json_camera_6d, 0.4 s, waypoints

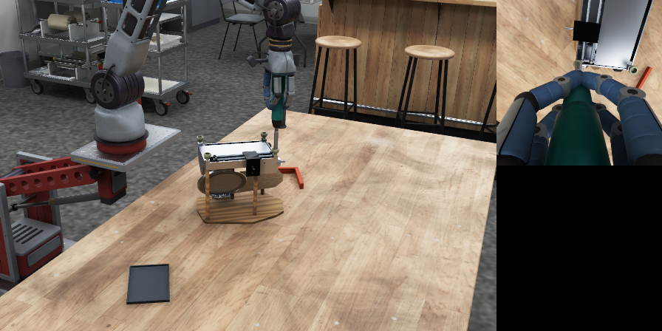R 79 -164 1602, -3 92 40, -36 -38 85, 0, tips 21 -3 143, 18 8 146, -18 5 145, -18 -6 145. Base. Camera 825, 2 -92 -40
{"arm": {"position": [0.079, -0.164, 1.602], "rotation": [-0.934, 0.119, -0.337, -0.356, -0.378, 0.854], "gripper": 0.000, "thumb": [0.021, -0.003, 0.143], "index": [0.018, 0.008, 0.146], "middle": [-0.018, 0.005, 0.145], "ring": [-0.018, -0.006, 0.145]}, "base": [0.000, 0.000, 0.000]}

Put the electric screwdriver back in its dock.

{"arm": {"position": [0.079, -0.171, 1.598], "rotation": [-0.934, 0.117, -0.337, -0.356, -0.378, 0.855], "gripper": 0.000, "thumb": [0.019, 0.014, 0.133], "index": [0.018, -0.024, 0.124], "middle": [-0.018, -0.026, 0.124], "ring": [-0.018, 0.026, 0.124]}, "base": [0.000, 0.001, 0.000]}
